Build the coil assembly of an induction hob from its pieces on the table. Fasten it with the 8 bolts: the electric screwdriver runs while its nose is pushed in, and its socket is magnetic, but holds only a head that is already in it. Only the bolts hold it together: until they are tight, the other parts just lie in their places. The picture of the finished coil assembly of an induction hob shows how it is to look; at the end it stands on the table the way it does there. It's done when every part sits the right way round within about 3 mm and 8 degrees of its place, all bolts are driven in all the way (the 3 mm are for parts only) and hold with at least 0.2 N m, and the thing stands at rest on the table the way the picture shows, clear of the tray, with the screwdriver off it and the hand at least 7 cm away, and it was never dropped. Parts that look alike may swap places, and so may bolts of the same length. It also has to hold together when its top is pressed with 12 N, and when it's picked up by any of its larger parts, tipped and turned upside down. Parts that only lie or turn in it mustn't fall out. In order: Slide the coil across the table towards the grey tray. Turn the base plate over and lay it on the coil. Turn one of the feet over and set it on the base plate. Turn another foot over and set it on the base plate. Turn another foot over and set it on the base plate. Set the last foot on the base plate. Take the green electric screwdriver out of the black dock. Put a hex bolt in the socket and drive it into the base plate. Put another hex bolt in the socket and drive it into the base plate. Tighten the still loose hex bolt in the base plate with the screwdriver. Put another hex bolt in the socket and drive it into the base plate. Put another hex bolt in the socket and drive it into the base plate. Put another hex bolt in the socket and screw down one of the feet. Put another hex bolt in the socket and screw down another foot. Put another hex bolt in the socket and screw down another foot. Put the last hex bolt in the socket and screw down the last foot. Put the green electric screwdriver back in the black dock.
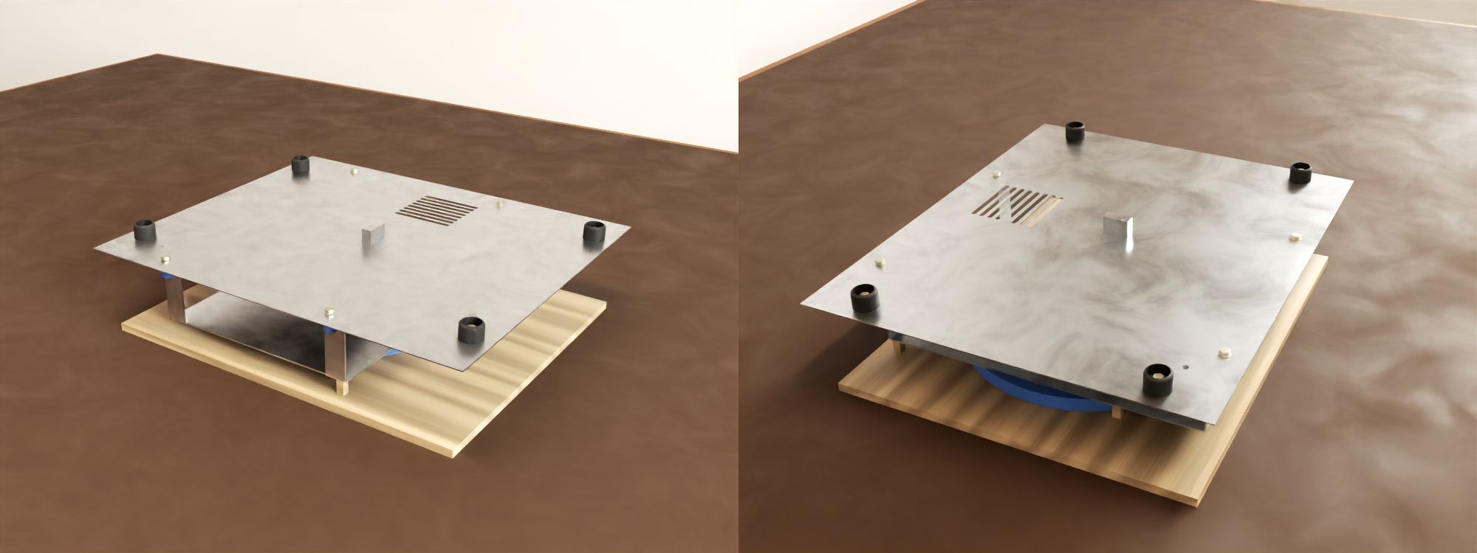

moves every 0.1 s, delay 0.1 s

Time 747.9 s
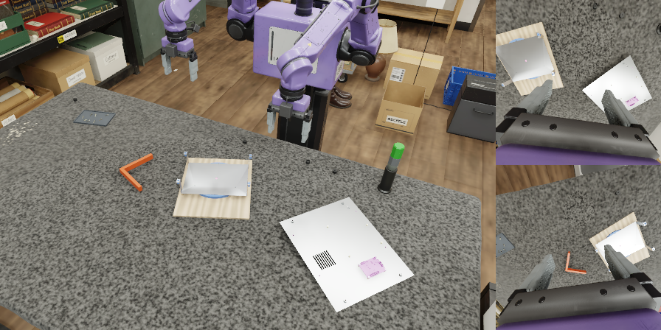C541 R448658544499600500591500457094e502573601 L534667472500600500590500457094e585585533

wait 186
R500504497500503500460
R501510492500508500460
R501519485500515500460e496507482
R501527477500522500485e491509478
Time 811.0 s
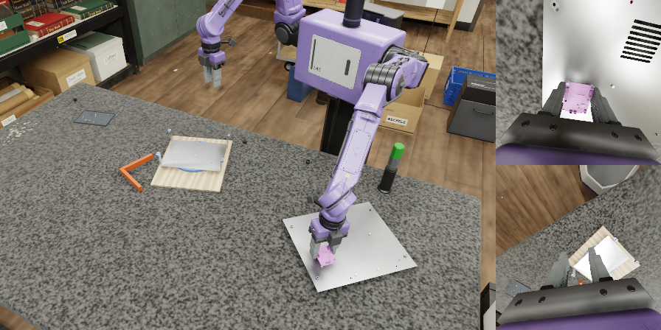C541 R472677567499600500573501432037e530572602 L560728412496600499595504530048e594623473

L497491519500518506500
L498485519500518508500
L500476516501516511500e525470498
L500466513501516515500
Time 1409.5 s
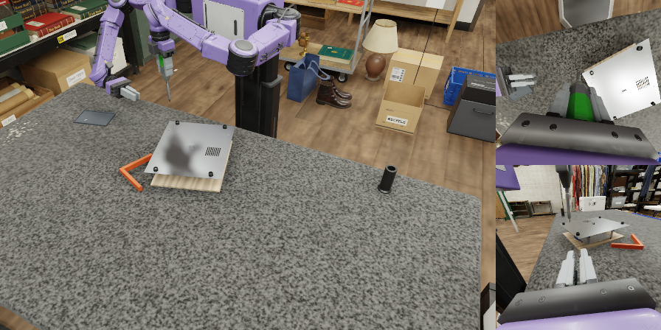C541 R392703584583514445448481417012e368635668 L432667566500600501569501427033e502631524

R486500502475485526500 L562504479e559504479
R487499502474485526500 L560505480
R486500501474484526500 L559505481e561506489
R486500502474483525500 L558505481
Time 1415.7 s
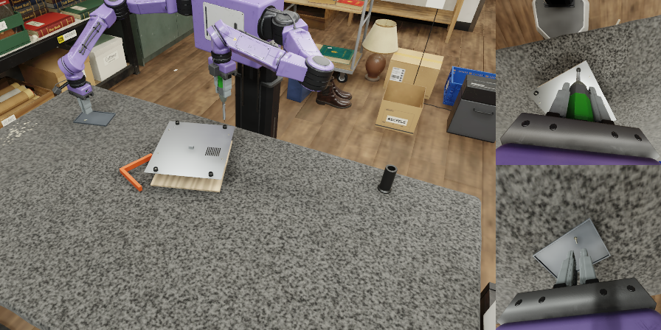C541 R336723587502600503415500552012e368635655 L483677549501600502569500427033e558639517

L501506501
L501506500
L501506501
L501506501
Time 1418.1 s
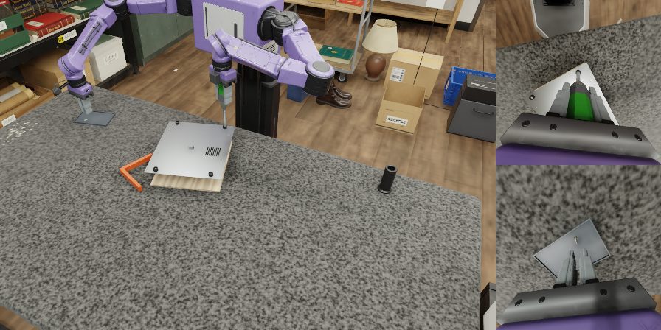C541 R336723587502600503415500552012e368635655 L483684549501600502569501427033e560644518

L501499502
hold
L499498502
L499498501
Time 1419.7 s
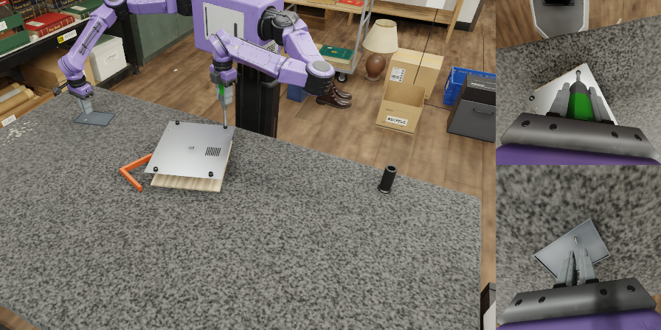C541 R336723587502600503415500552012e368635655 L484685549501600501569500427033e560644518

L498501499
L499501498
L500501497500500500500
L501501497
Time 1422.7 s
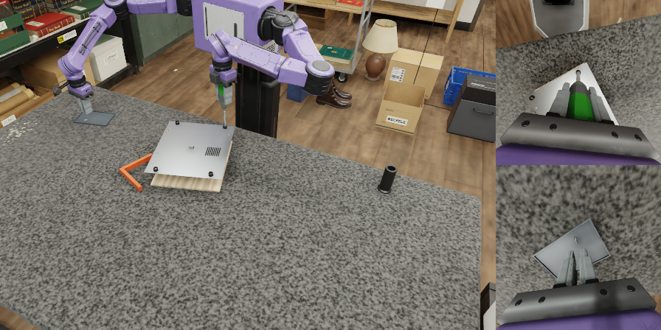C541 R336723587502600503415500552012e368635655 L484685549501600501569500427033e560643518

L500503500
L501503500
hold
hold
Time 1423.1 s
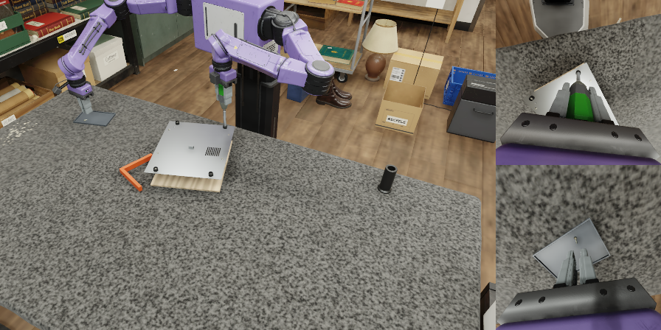C541 R336723587502600503415500552012e368635655 L483685549501600501569500427033e560643518

hold
hold
hold
hold
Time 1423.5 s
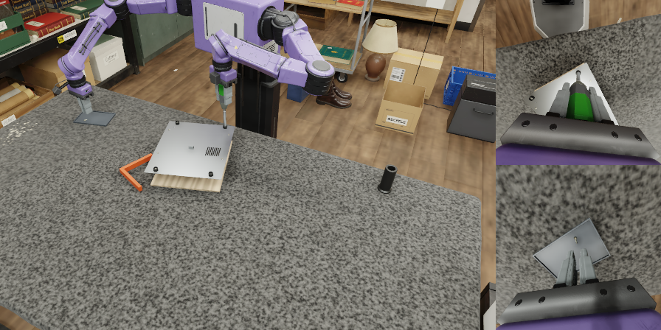C541 R336723587502600503415500552012e368635655 L484685549501600501569500427033e560643518

L501503500
hold
hold
hold
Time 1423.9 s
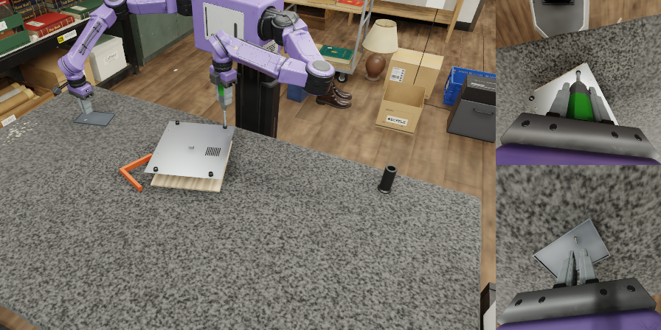C541 R336723587502600503415500552012e368635655 L484685549501600501569500427033e560643518

hold
hold
hold
hold
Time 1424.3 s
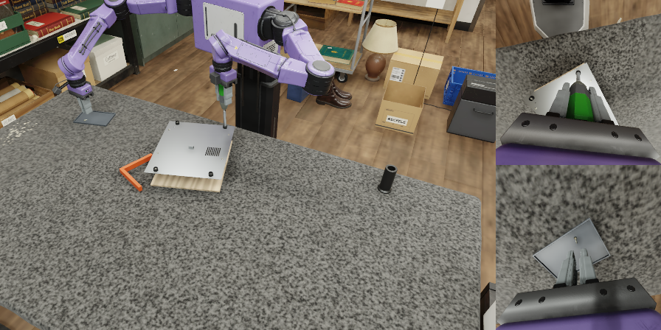C541 R336723587502600503415500552012e368635655 L484685549501600501569500427033e560643518

Le499506501
L500503500
hold
hold
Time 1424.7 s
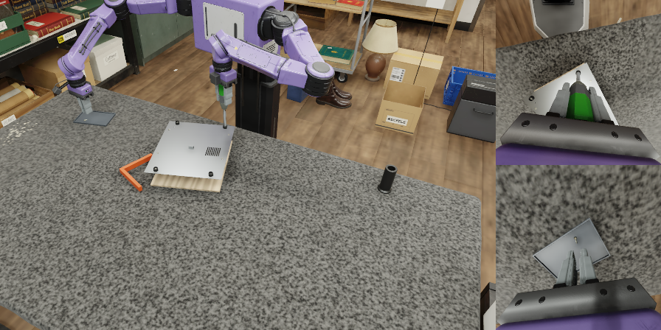C541 R336723587502600503415500552012e368635655 L484686549501600501569500427033e560645518

L501503501
hold
hold
hold
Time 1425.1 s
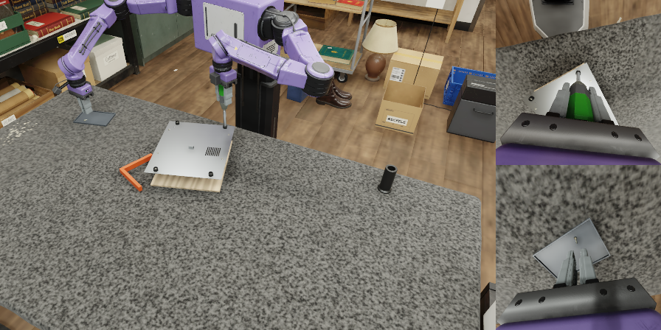C541 R336723587502600503415500552012e368635655 L484686549501600501569500427033e560645518

hold
hold
hold
hold
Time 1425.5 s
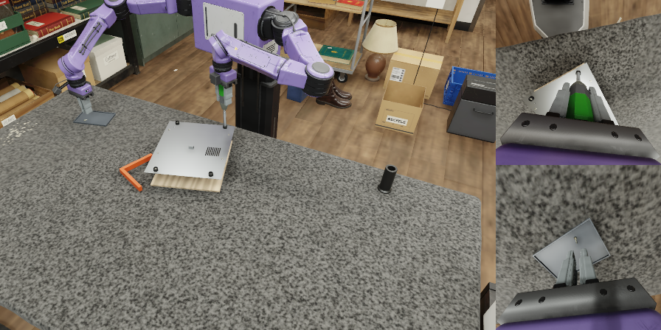C541 R336723587502600503415500552012e368635655 L484686549501600501569500427033e560645518

L501503500
hold
hold
hold
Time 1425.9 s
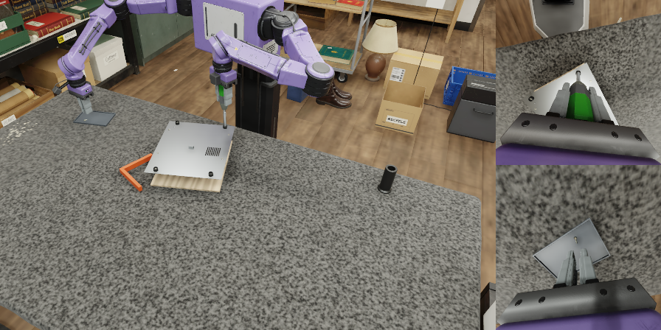C541 R336723587502600503415500552012e368635655 L484686549501600501569500427033e560645518

hold
L501503500
hold
hold
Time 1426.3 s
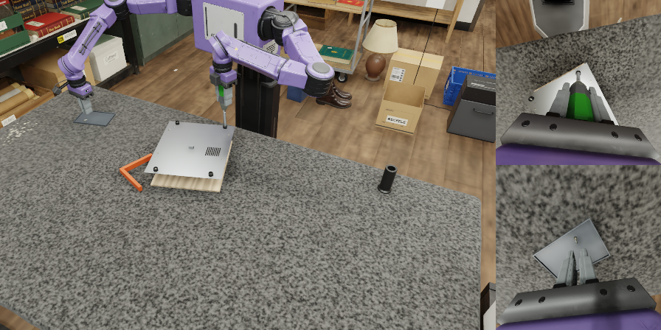C541 R336723587502600503415500552012e368635655 L484686549501600501569500427033e560645518

hold
L500503501
hold
hold
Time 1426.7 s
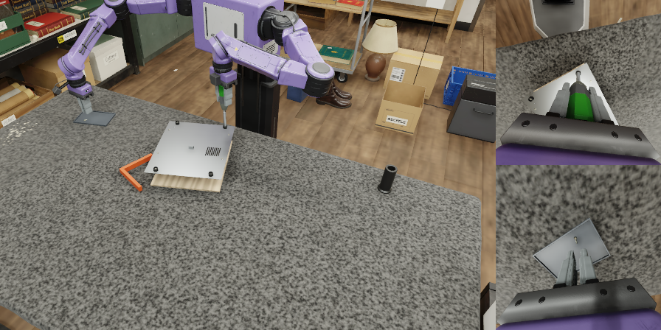C541 R336723587502600503415500552012e368635655 L484686549501600501569500427033e560645518

L501503500
hold
hold
hold
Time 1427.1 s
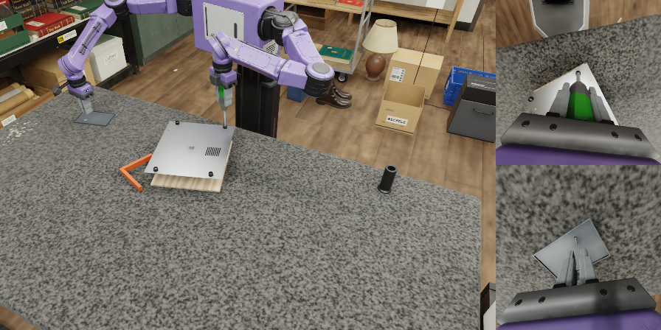C541 R336723587502600503415500552012e368635655 L484687549501600501569500427033e560645518

hold
hold
hold
hold
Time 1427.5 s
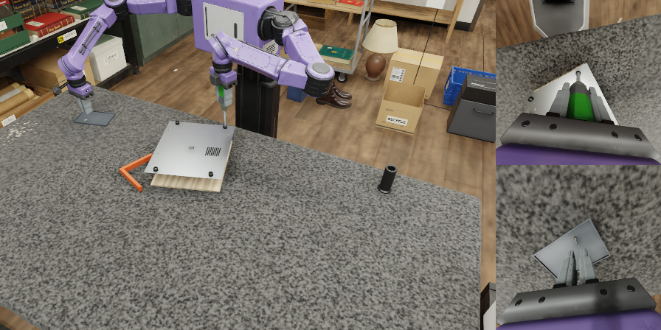C541 R336723587502600503415500552012e368635655 L484687549501600501569500427033e560645518

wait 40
R499504499 L500499500
R498510497 L500495500
R498515496500499500500 L498488501
R499517496 L494480503
R499514498 L482476507
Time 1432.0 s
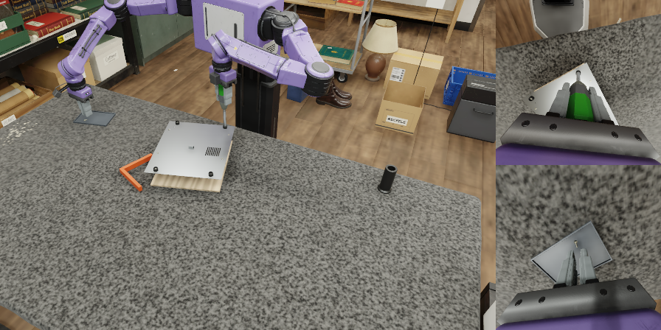C541 R335727586502600503415500552012e368636653 L483685549502600501569500427033e560644518

R499510500 L468481512e457492490
R499506500 L454486516
R500504500 L444488518e432495495
R500504500 L439488519
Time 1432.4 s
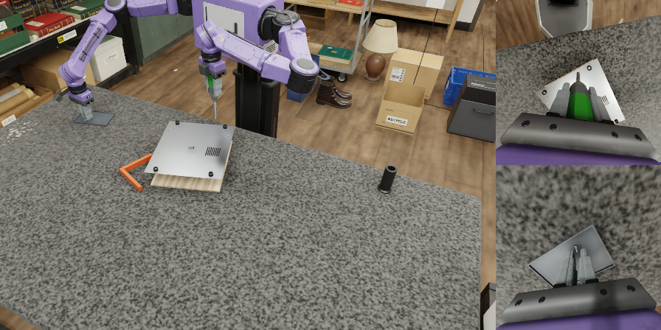C541 R335730586502600503414500552012e368638651 L472678553502600501569500427033e546641515

R500503500500499500496 L437488519e431493506
L437487519
R501501500500500500497 L437487519e436493517
L437487520
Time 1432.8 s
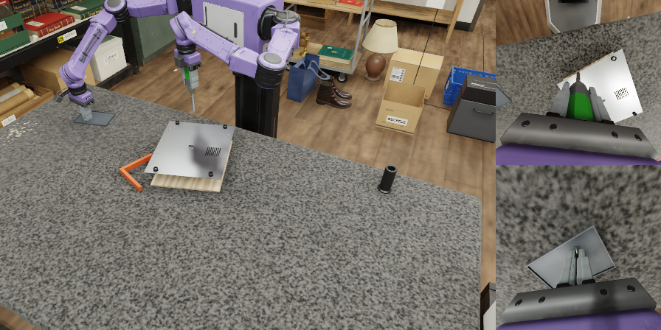C541 R335731586502600503414500551002e368638651 L450674560503600501569499427033e522637516

L437489521e441494526
Re500501500 L438489522
L440490521
L444489519e455493535
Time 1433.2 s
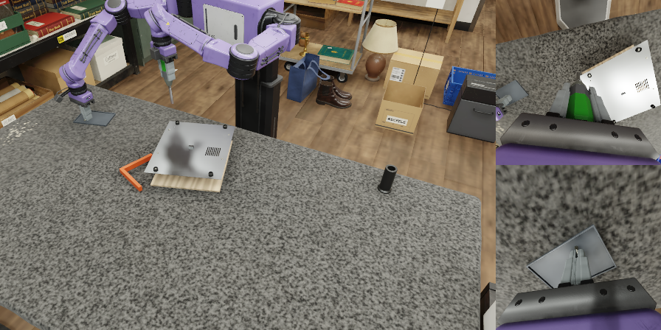C541 R335731586502600503414500551002e368639651 L428671568503600501569499427033e501634525

Re501500499 L451491516
L461492513
L470494510
R500497500 L478494507
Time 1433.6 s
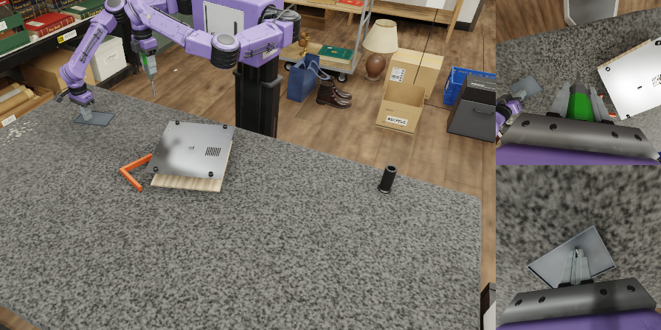C541 R335731586502600503414500551002e368638651 L412668573502600501569499427033e486631537

R500492500 L485496504
R500482500 L490498502
R500471499 L493498501
R503461499500505498500 L495498502
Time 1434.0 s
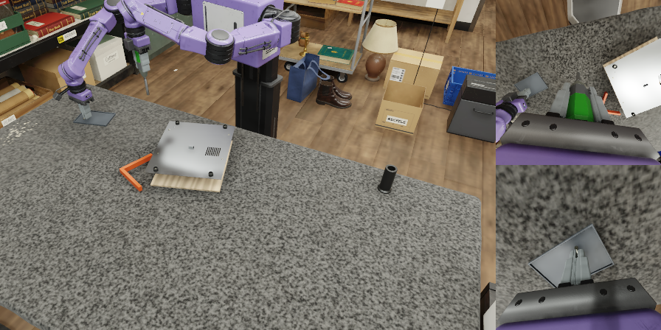C541 R335728586502600503414500551002e368637652 L406667575502600501569500427033e481630542

R506455500501513495500 L496497503
R512461501502523492500 L496498503
R516473501503531489500 L495498502
R519485501503536487500e500497504 L496498501e496503505
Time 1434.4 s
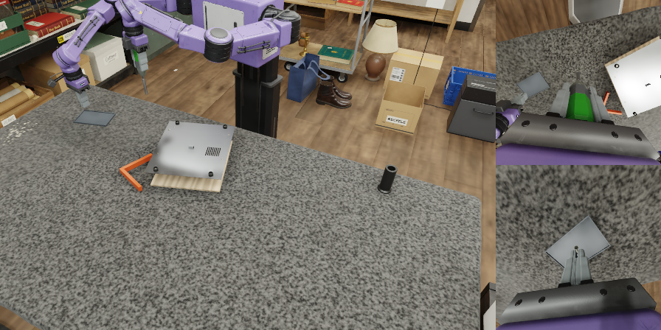C541 R337714586508600502425504566002e368631655 L405666576502600501569500427033e480629544

R520490500502538486500
R520492500503538486500
R520492500505537485500
R521494500507537485500
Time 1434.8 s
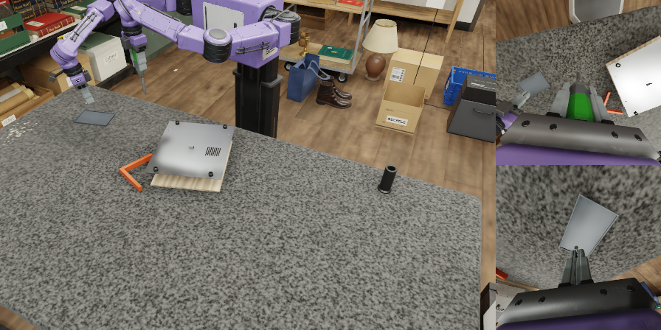C541 R344710586524597498463511592002e367630657 L404666576502600501569500427033e479630545

R521497500509536485500
R521498500510536484500
R520498500511535484500
R520498500511535484500
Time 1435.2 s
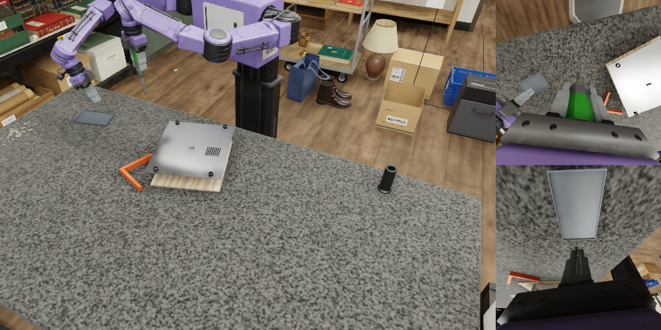C541 R351709586540591493508504600002e367629658 L404666576501600501569500427033e479630545

R519497499513534484500e500503504
R519497500514533483500
R518497500516532482500
R518497501517532482500 L500499500
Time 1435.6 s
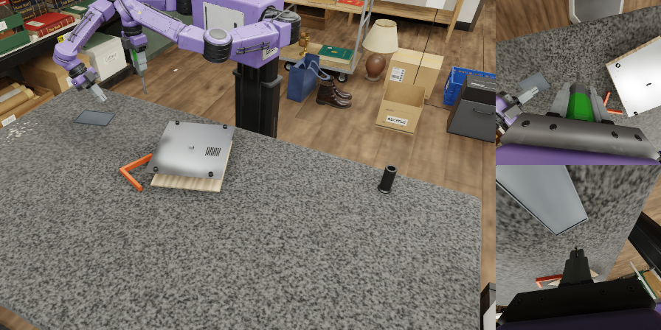C541 R358708586554583487546484587002e367630659 L404666576501600501569500427033e479630545

R518497500518531482500
R519497499518531482500
R519497499519530481500
R518498499520529481500
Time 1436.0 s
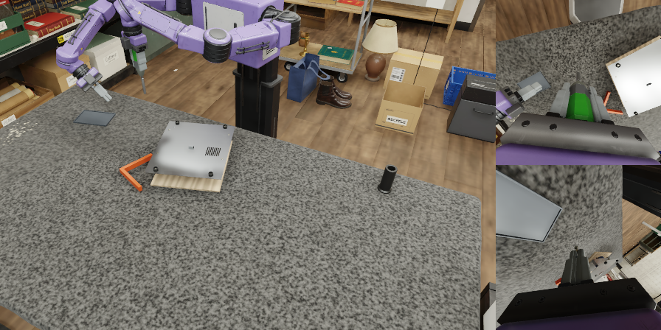C541 R364707585565574481568455558002e367630660 L404666576501600501569500427033e479630545

R517498500521528480500
R517497499522527480500
R517497499523526479500
R517497499523525479500e500505504
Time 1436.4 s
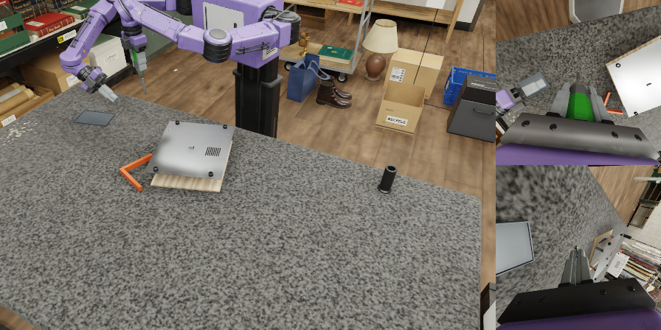C541 R370707585574562474567428519002e367630661 L404666576501600501569500427033e479630545

R517497500523524479500
R516497500523524479500
R516496500524523478500
R516497500525521477500
